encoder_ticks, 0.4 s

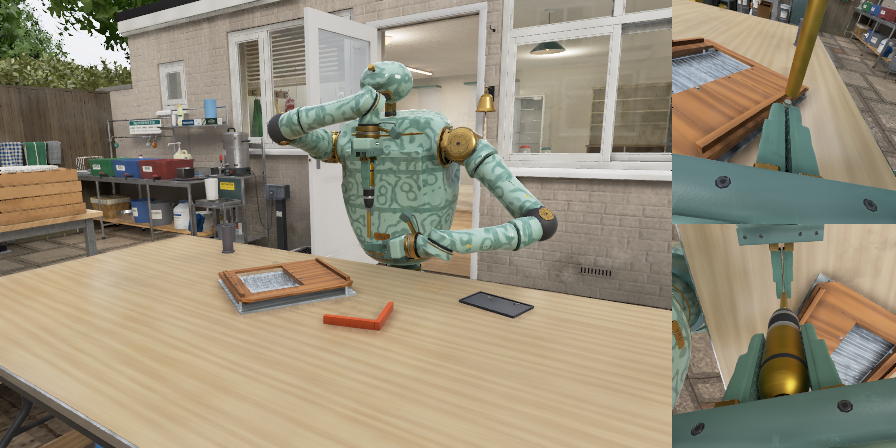R joints 112 -2 -78 95 -122 125 135, 377 83 1049, 1 0 -100, 98 17 1, 30. L joints 24 51 -40 115 141 -54 108, 378 85 875, 0 -99 -15, -100 0 -1, 2. Torso joints 259. Base. Camera 1456 730 1182, -80 -56 -19, -57 82 -2
3321,2021,1158,3123,657,3471,3588,30,2315,2633,1594,3353,3657,1430,3280,2,259,0,0,2048

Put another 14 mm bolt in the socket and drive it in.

3320,2018,1155,3121,658,3470,3584,18,2314,2628,1592,3349,3662,1432,3283,0,259,0,0,2048
